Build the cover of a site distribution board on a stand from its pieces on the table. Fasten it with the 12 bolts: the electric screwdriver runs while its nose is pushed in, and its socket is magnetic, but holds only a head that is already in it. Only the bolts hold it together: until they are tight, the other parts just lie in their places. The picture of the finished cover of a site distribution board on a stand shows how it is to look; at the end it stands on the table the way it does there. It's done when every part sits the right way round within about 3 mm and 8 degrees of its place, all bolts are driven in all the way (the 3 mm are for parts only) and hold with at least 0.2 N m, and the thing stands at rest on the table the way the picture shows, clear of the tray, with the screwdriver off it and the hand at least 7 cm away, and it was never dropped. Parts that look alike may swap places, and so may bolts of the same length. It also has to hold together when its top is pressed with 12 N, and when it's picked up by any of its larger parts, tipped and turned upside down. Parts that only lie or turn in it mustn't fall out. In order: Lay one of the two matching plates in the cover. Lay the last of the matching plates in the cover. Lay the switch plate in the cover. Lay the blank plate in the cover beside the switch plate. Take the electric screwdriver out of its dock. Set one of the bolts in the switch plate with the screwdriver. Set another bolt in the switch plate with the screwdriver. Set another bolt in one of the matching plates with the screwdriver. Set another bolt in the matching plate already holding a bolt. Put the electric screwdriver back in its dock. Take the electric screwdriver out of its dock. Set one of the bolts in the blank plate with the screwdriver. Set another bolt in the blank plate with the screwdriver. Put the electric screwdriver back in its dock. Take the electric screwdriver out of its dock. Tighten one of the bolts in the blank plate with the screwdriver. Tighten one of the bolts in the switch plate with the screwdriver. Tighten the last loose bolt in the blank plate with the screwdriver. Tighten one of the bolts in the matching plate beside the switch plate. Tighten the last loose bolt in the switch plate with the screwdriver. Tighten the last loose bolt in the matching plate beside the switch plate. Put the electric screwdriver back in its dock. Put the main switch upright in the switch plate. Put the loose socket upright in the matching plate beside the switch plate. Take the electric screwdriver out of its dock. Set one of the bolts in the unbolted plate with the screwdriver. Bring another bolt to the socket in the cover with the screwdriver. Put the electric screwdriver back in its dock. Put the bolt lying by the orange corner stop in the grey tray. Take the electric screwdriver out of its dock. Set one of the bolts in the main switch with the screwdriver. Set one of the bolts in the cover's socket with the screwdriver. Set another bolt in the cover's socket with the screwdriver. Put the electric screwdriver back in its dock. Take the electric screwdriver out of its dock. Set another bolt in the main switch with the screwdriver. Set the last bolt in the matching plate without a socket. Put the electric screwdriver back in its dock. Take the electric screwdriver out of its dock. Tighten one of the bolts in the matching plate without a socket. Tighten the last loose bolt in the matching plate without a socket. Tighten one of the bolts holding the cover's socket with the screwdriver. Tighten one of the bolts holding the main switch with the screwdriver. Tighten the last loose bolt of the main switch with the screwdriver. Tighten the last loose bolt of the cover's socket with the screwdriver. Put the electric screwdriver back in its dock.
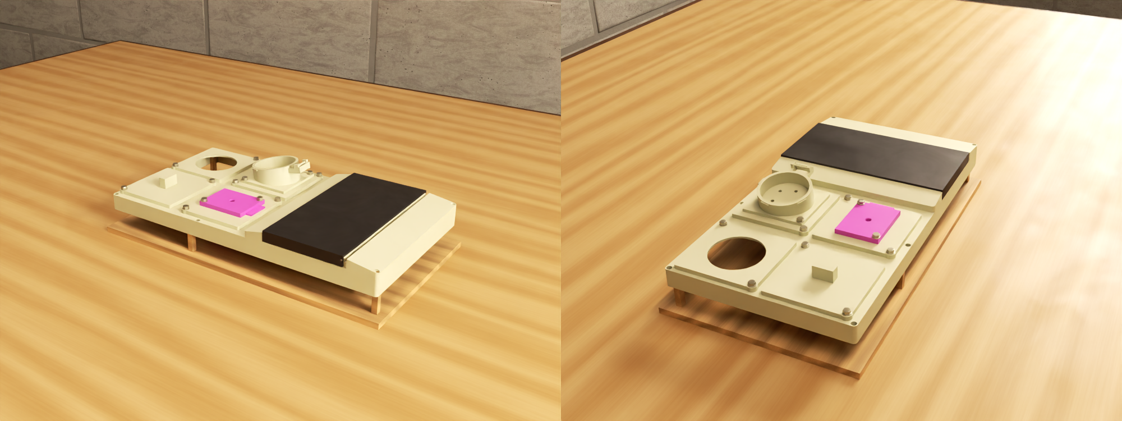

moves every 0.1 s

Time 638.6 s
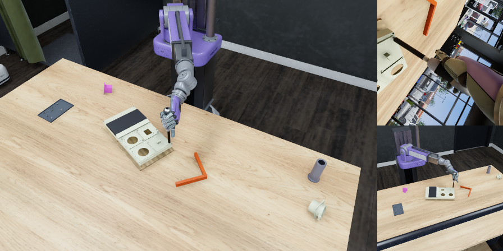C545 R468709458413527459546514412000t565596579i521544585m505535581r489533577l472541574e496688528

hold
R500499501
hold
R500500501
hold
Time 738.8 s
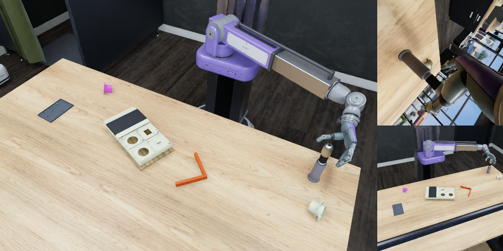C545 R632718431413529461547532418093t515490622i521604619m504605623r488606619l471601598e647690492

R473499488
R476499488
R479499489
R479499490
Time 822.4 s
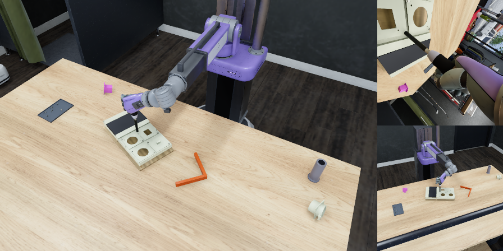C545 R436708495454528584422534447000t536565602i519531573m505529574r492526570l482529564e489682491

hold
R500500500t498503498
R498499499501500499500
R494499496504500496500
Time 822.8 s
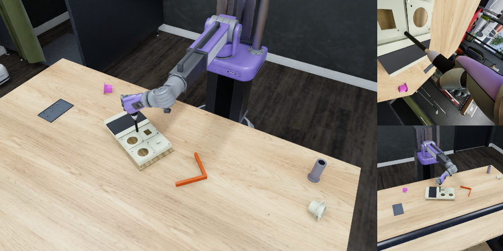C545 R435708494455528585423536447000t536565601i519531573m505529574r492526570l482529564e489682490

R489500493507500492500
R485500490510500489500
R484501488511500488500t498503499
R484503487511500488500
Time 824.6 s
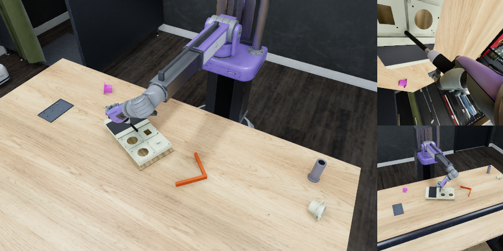C545 R425708485461517591438568461000t536565602i519531573m505529574r492526570l482529565e471680473

R495491501496500501500
R490490500493501502500
R485493499489501503500l503500497
R480496498486501504500
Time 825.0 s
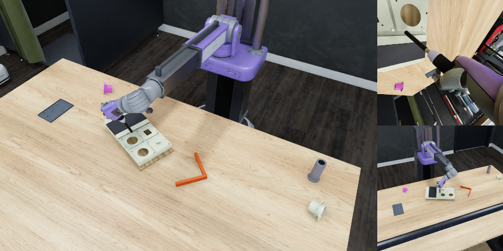C545 R420706485461526588435561454000t536565602i519531573m505529574r492526570l482529564e468675475

R479498499485501504500t498503499
R480500499487501504500
R486502499490501503500
R492503500494501502500
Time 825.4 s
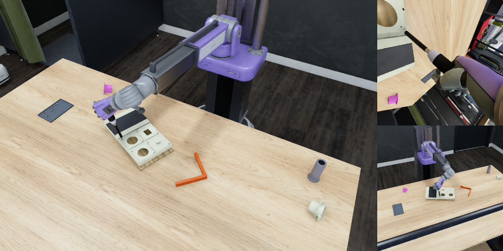C545 R413707483462538584431549446000t536565602i519531573m505529574r492526570l482529564e462674478

R497501501497500501500
R499500501
hold
hold
Rl503501497
Rt497504498
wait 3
Rt498504497
hold
hold
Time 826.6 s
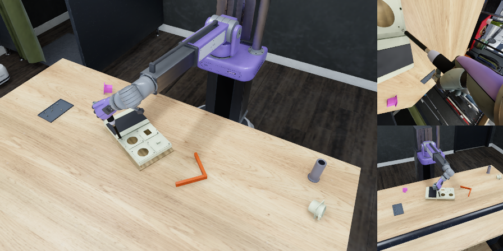C545 R412708483461539584431548446000t536566601i519531573m505529574r492526570l482529564e462674479

R500500501
R501501501t498503498
R501501501
R500501501
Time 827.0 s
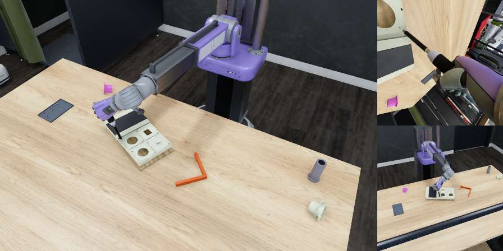C545 R412709483461539584431548446000t536566601i519531573m505529574r492526570l482529564e462675479

R500501501
R500500501
R500500501
Rt498502499
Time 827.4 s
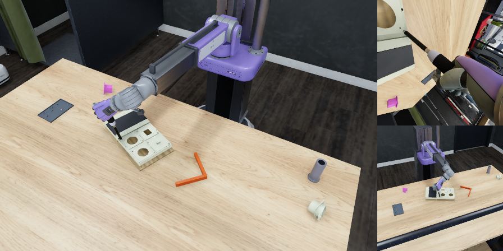C545 R412709484461539584431548446000t536566601i519531573m505529574r492526570l482529564e462676479

R500500502
hold
hold
hold
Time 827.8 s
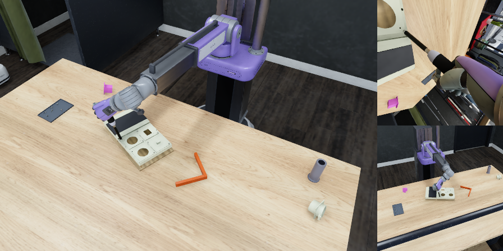C545 R412710484462540583431547446000t536565601i519531573m505529574r492526570l482529564e462676479

hold
hold
R501500500t499503499l503501498
R502500500
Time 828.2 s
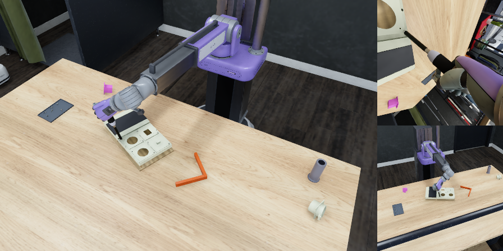C545 R412710484462540583431548446000t536565602i519531573m505529574r492526570l482529565e462676479

R503500501
hold
R502499501
R502499500
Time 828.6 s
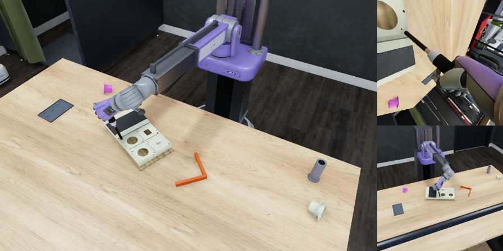C545 R413710484462540583431547445000t536565602i519531573m505529574r492526570l482529565e462675479

hold
R502500501
hold
Rl503501497
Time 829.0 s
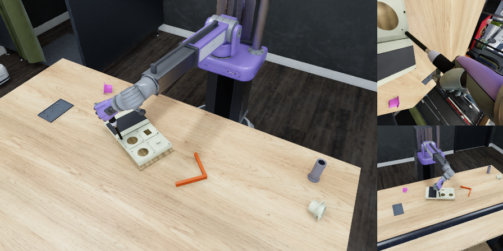C545 R413710484461540583431547446000t536565602i519531573m505529574r492526570l482529565e463676479

hold
hold
R499499501
R498499501
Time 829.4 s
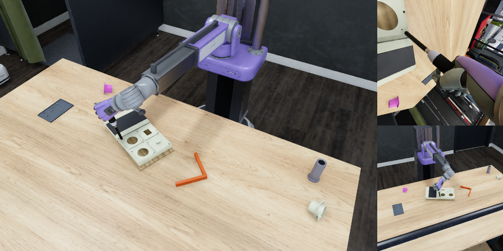C545 R413710484462540583431547446000t536565602i519531573m505529574r492526570l482529564e463676479

R502498501501500503500
R509495500502500509500
R515493499502500513500
R518494498502499514500
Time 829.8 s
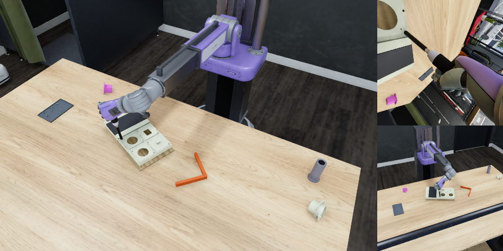C545 R417708483457532584425539446000t536565602i519531573m505529574r492526570l482529565e469678479

R514496499502500511500
R506499500
R500501501
R499503501t498504498
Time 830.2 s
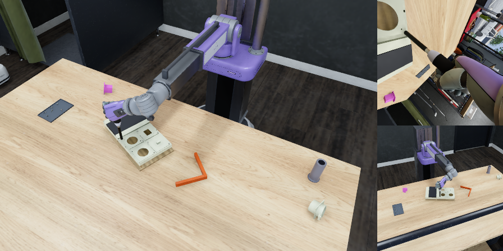C545 R420707483455528584422534447000t536565602i519531573m505529574r492526570l482529565e474681478

hold
R500501501
hold
hold
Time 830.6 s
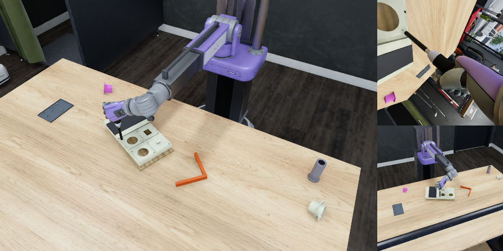C545 R420708483455529584422534447000t536565602i519531573m505529574r492526570l482529564e474681478

hold
hold
hold
hold
